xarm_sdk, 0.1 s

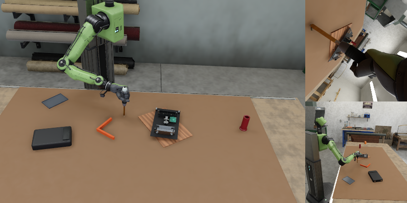R 554 -397 932, 88 -48 -7, 48 88 -6, 0, tips 35 64 103, 20 38 66, 5 37 66, -10 36 59. Base. Camera 1465 -1413 1953, -46 65 -60, 79 60 4
arm.set_servo_cartesian([554.2, -396.7, 931.7, -138.5, 84.9, -167.0])
arm.set_gripper_position(0)
arm.move_thumb(34.6, 64.1, 102.5)
arm.move_index(20.0, 38.3, 66.5)
arm.move_middle(5.1, 37.3, 65.8)
arm.move_ring(-9.5, 35.6, 59.4)
base.move(0.0, 0.0, 0.0)

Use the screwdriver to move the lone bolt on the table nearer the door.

arm.set_servo_cartesian([551.8, -391.0, 931.4, -143.7, 84.7, -171.9])
arm.move_thumb(34.1, 64.7, 102.4)
arm.move_index(20.7, 44.5, 58.1)
arm.move_middle(6.1, 48.3, 60.8)
arm.move_ring(-10.4, 43.6, 53.3)
